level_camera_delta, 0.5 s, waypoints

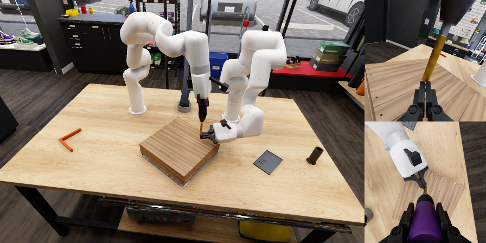R 105 458 692, 18 98 -6, -35 0 -94, 36. L 129 647 699, -99 9 -12, -14 -29 95, 2. Camera 807, 2 63 78, 100 -3 0

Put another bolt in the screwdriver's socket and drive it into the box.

R499499498500500501464 L501501496470500494498
